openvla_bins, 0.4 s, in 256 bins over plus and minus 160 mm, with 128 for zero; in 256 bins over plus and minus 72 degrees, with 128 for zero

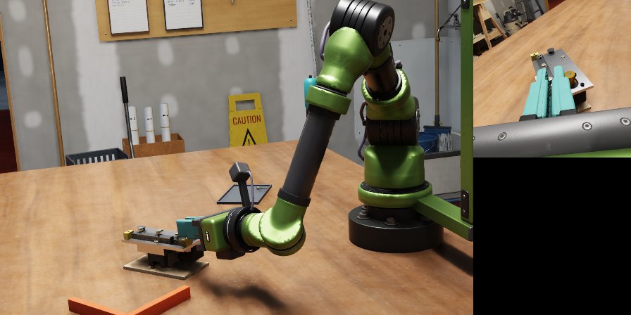R -80 115 1210, -67 5 74, 73 -17 66, 8. Camera 455, -7 -97 -22

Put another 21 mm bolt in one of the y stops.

128 126 128 128 128 128 0
